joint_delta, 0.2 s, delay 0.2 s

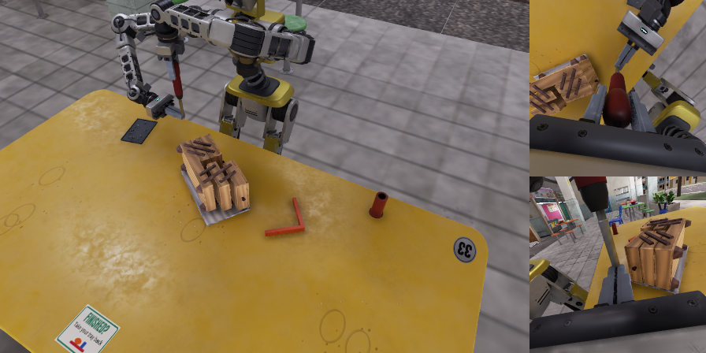R joints 69 74 -110 113 1 47 -131, 315 -136 158, 0 99 -12, 100 0 0, 2. L joints 117 -7 -86 84 -64 92 23, 315 -125 343, 1 -1 -100, -94 -34 0, 34. Torso joints 401. Base. Camera 1148 668 1008, -60 -32 -73, -47 88 0

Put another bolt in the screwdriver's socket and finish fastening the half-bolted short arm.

R499500502500504504498498 L504497503495503504500466 B500500500
